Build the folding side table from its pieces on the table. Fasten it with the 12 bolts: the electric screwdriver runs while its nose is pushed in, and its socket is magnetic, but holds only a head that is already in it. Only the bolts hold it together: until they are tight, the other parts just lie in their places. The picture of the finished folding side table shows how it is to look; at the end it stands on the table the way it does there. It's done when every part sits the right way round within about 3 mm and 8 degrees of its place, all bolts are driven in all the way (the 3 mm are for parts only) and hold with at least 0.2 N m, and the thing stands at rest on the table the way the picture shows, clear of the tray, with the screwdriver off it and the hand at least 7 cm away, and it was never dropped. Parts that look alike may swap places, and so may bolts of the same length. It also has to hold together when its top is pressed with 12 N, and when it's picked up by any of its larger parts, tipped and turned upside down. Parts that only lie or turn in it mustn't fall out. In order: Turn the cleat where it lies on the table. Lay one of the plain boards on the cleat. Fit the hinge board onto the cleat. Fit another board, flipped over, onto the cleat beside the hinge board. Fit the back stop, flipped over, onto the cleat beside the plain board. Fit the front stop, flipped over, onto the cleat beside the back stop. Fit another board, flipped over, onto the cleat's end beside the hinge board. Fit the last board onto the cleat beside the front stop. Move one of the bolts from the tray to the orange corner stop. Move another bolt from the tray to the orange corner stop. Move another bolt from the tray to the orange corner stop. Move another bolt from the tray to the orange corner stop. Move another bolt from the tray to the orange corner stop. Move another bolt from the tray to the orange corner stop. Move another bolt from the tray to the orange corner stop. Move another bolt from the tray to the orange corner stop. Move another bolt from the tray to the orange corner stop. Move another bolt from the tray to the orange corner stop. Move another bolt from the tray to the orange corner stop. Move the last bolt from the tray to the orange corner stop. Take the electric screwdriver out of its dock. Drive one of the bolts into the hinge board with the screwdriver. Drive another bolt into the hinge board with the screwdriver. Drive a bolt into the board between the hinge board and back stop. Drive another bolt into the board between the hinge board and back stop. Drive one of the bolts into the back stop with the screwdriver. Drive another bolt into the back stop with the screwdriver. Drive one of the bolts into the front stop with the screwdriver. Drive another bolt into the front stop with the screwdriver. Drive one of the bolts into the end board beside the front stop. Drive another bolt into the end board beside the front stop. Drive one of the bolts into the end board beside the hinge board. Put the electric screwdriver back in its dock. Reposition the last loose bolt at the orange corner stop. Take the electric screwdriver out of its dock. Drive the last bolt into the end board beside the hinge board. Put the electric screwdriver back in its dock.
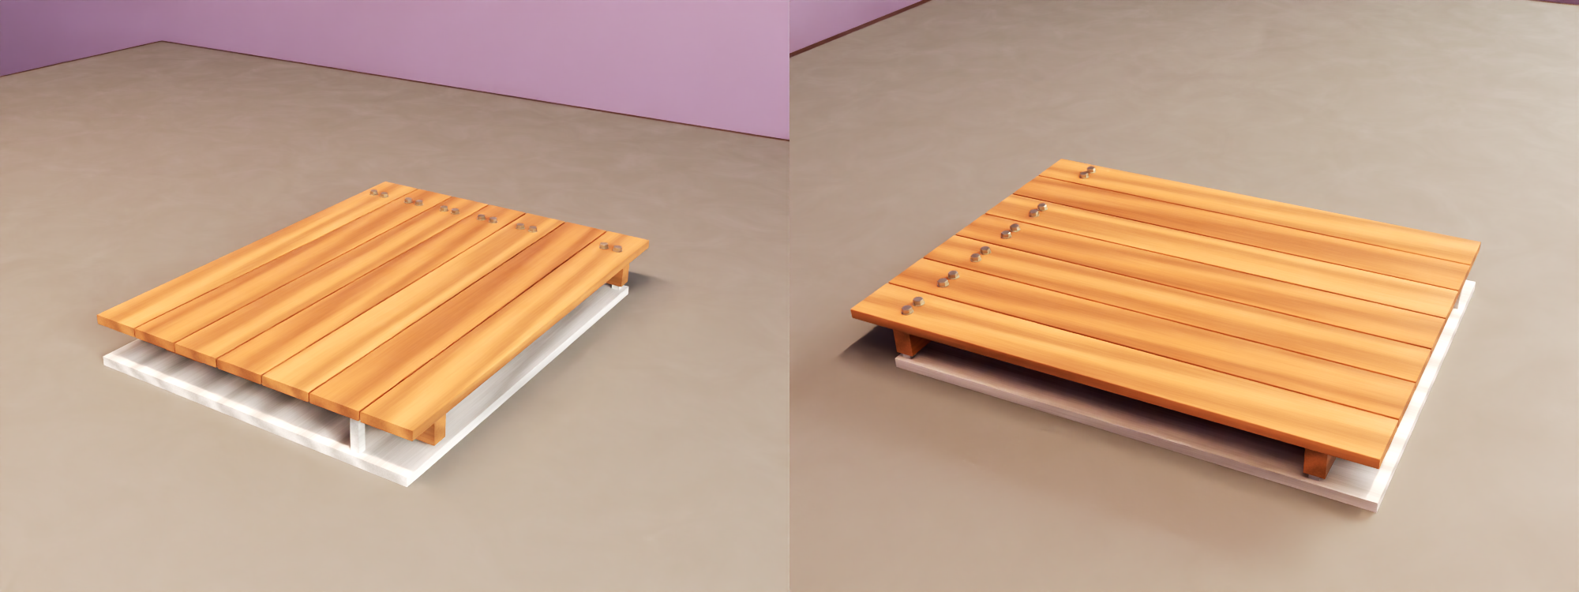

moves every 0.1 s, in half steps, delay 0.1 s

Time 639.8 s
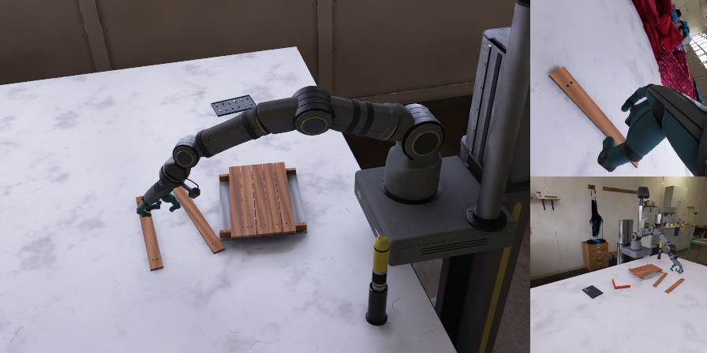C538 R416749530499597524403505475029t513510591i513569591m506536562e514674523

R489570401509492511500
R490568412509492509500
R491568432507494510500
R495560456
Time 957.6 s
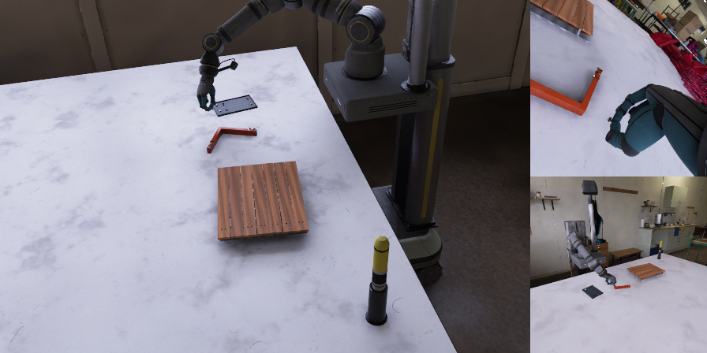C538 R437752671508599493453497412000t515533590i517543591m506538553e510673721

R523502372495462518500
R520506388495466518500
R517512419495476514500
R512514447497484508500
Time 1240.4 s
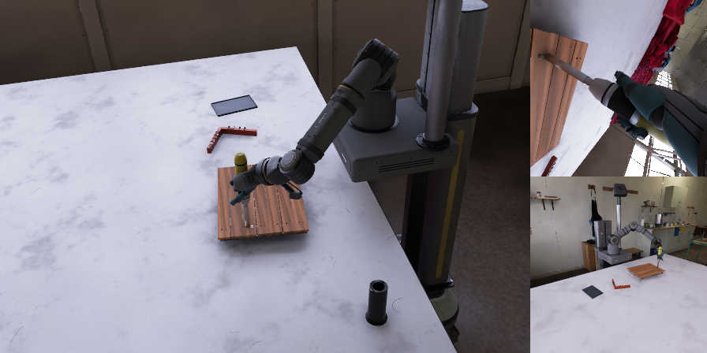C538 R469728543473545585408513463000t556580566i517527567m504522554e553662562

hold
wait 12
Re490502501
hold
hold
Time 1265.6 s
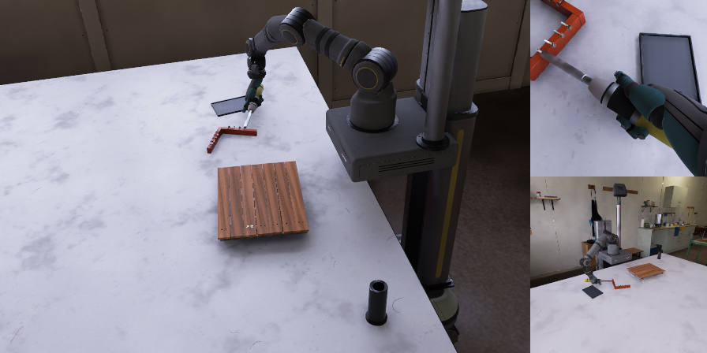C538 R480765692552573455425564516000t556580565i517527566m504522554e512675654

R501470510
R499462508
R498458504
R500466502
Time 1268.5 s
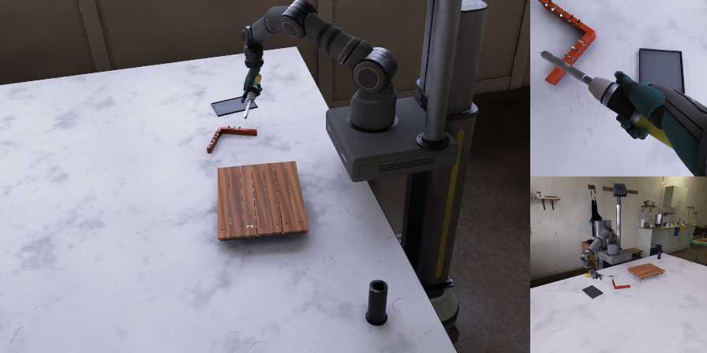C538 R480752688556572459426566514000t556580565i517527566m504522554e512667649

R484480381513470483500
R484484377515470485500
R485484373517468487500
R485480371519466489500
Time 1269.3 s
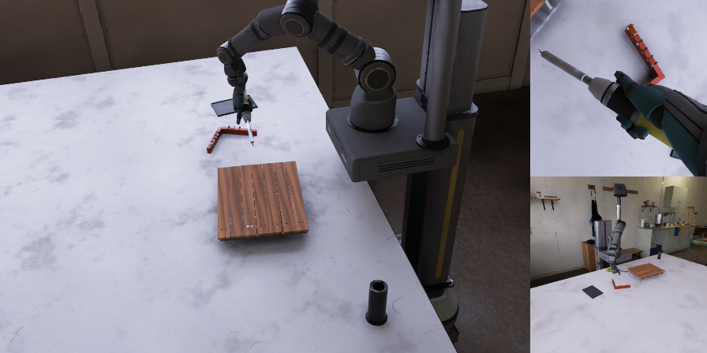C538 R475745649575566495434575503000t556580565i517527566m504522554e513652616

R483472369524464498500
R485472367524464500500
R487472365524464502500
R487472365522464506500
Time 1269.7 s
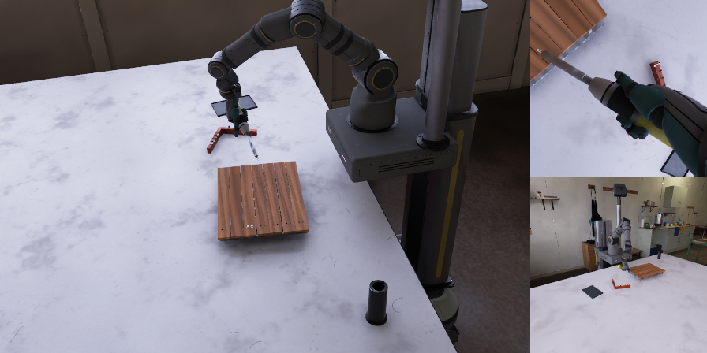C538 R473741630575564518435576500000t556580565i517527566m504522554e518649603

R487470367523462508500e543494425
R489470366523462510500
R491468368521462513500
R491470368521462517500
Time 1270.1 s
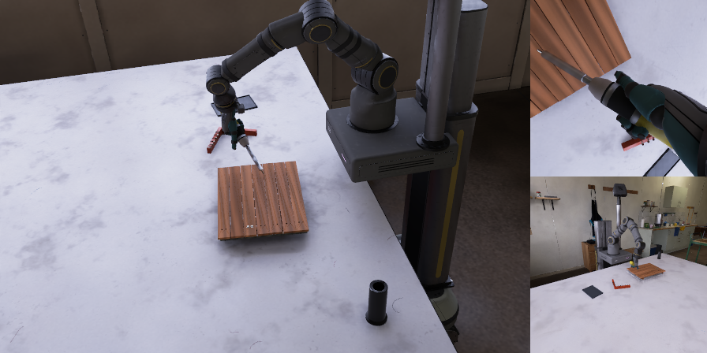C538 R471738613567563538432574497000t556580565i517527566m504522554e523648594

R491472370519462519500
R491472370517462521500
R491472370515462521500
R493470370514460523500
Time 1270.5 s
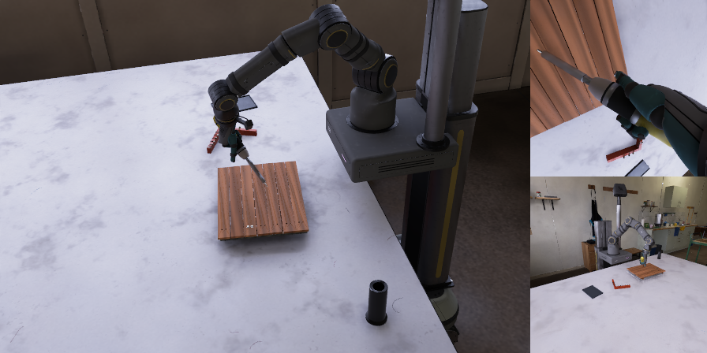C538 R469733593552563557427568491000t556580565i517527566m504522554e530649585

R493472368512460525500
R495472368508458528500
R495474368506458528500
R495476374504460528500
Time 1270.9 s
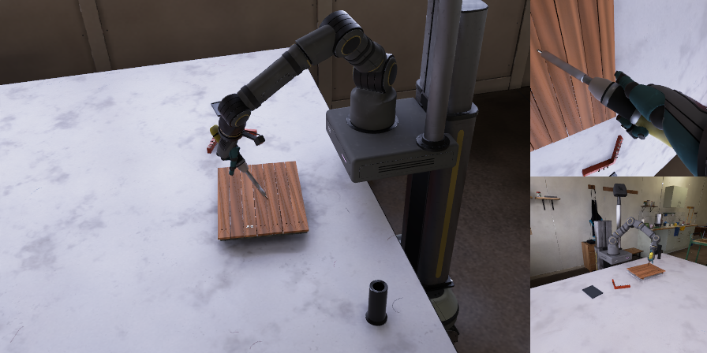C538 R466729573530564571422560480000t556580565i517527566m504523554e535650578

R494478380502460528500
R495488402500468524500
R497502428499474518500
R497510458499484512500
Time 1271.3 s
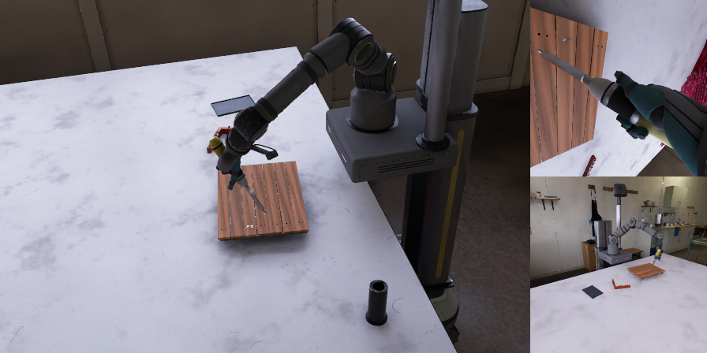C538 R465726553503565576420548463000t556580565i517527566m504523554e541654572

R497514480
R498508494
R498504500
hold
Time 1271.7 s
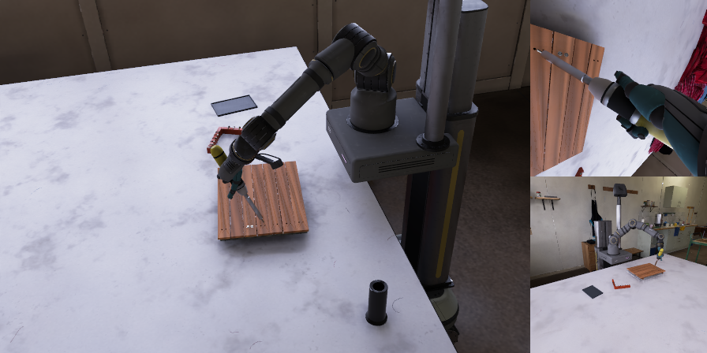C538 R464728549497564576421545459000t556580565i517527566m504523554e542655570

hold
R500498502498500498500
hold
hold
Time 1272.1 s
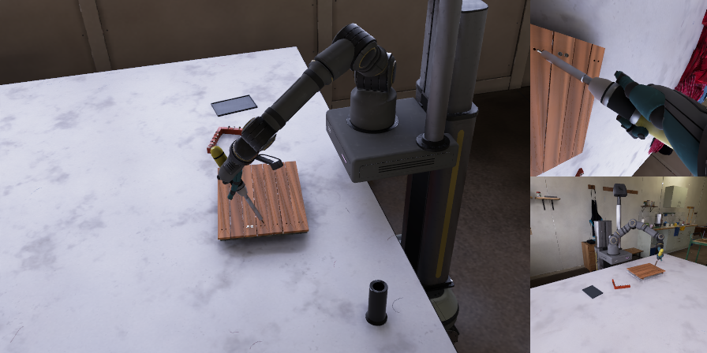C538 R464729549497565576421545459000t556580565i517527566m504523554e542655570

R500498502498500500500
hold
hold
hold
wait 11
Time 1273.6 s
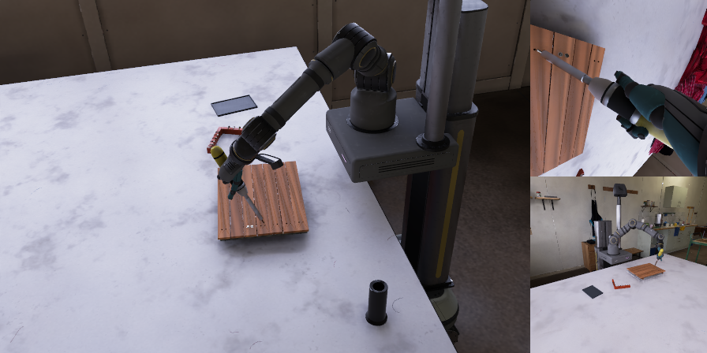C538 R464729549497565576421545458000t556580565i517527566m504523554e542655571

hold
hold
hold
hold
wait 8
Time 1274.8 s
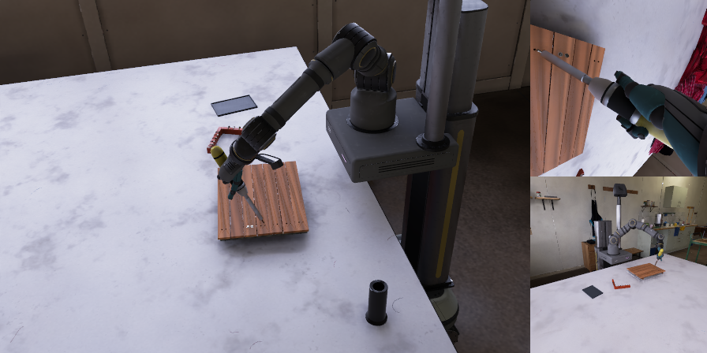C538 R464729549497565576421545458000t556580565i517527566m504523554e542655571

hold
hold
hold
hold
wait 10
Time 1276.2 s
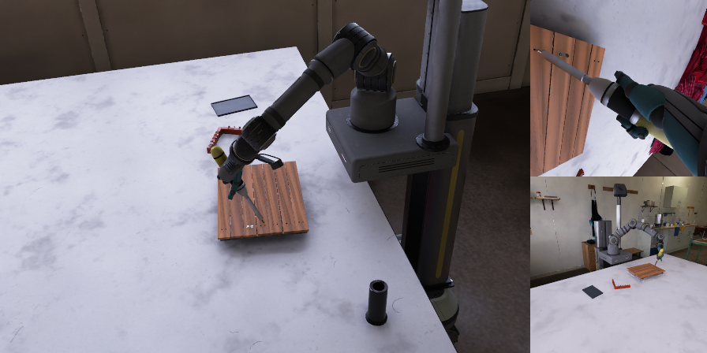C538 R464729549497565576421545458000t556580565i517527566m504523554e542655571

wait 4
R500500502
R502502504
R502504506
R502506506
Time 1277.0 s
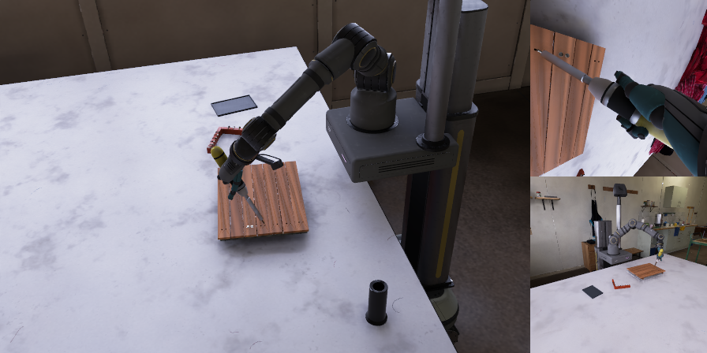C538 R464729549497565576421545458000t556580565i517527566m504523554e542655571

R502506504
R500504502
hold
R496502502
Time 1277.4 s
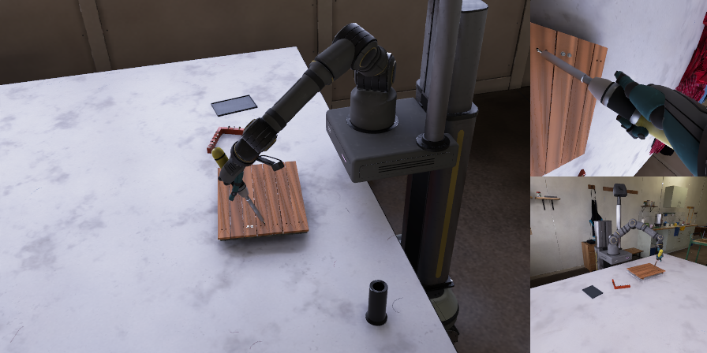C538 R465730550497565576421545458000t556580565i517527566m504523554e542655570

hold
R494502502
R494500502
R494500504
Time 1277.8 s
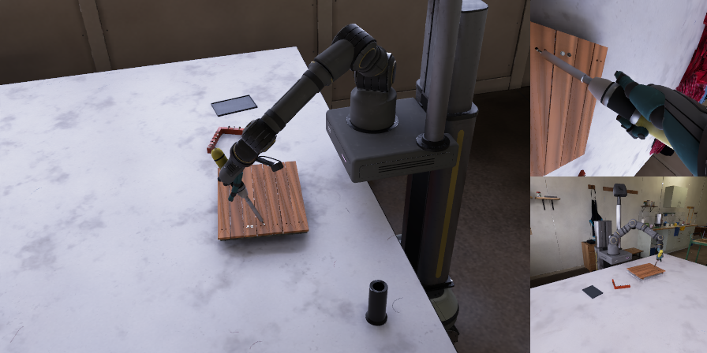C538 R464731550497565576421545458000t556580565i517527566m504523554e542655570

R494500504
hold
R506494500503500508500e519500491
R522484495507500520500
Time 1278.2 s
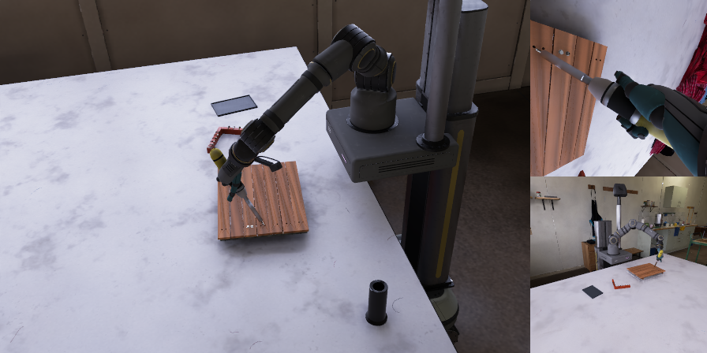C538 R463731550497565576421544459000t556580565i517527566m504523554e541655570

R537476489510500531500
R549474485513500539500i501499493
R553476482515500543500
R555480482517500543500
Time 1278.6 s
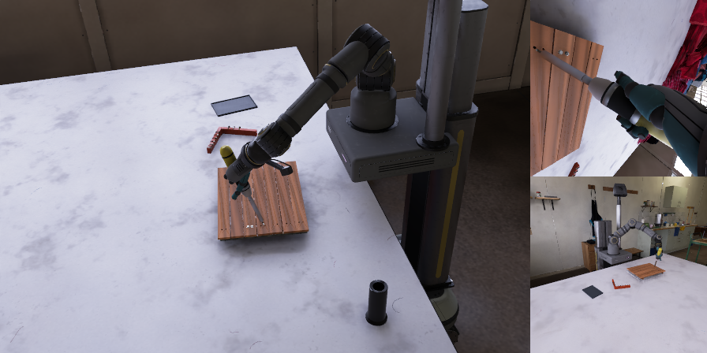C538 R469727548486559580414532461000t556580565i518526566m504523554e552655567

R557484482517500543500
R559486482517500543500
R547490485514500535500
R531494490510500523500
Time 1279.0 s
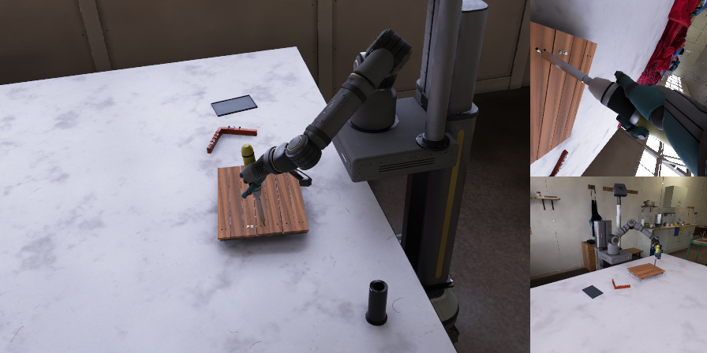C538 R477724545474548584408515463000t556580565i518526566m504523553e564658563

hold
hold
hold
hold
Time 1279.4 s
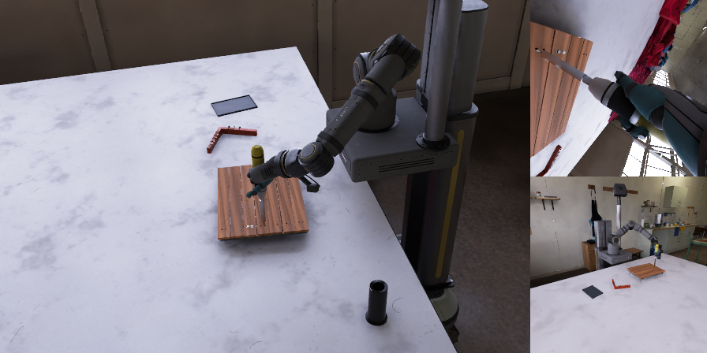C538 R479724545471545585408511463000t556580565i518526566m504523553e566659563

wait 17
R498500502
R496498502500500498500
R488496505497500492500
R479494509495500484500
R463496515490500475500
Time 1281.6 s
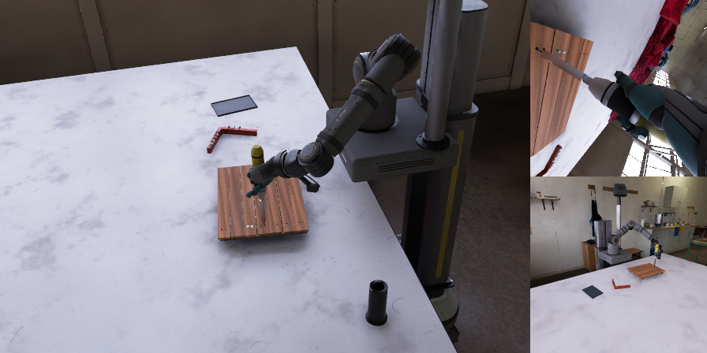C538 R479724545472545585408512463000t556580565i518526566m504523553e566659563

R451500519488500465500
R441504522485500459500
R439508522483500455500
R439510522481500455500
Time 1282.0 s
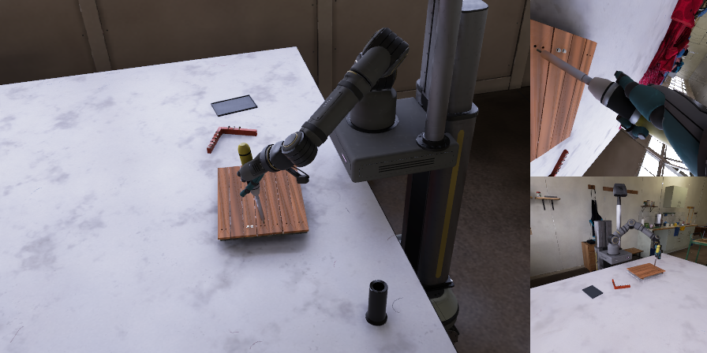C538 R473724547480552583411524463000t556580565i518526566m504523554e558656565

R445512520483500459500
R457512517486500467500
R469510512488500475500
R480506507
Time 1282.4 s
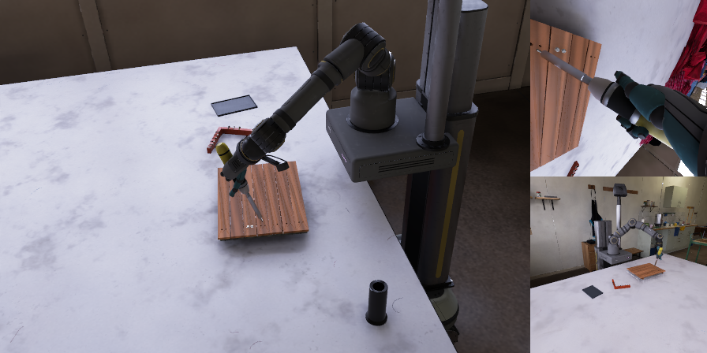C538 R465727550493562578418541460000t556580565i518526566m504523554e545654569

R490502505
hold
hold
hold
